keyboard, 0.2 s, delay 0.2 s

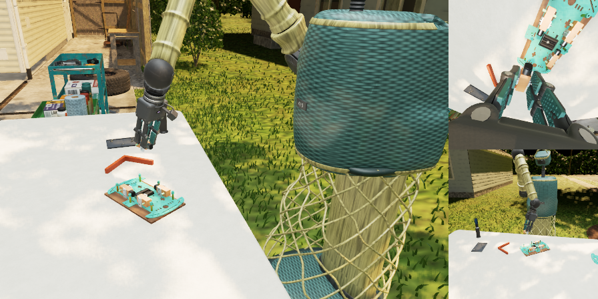R -245 414 1025, -27 95 18, -57 -1 -82, 25. Base. Camera 599, 1 40 92, 100 -3 0

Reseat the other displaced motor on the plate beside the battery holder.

> d1 r1 s6 e1 x11
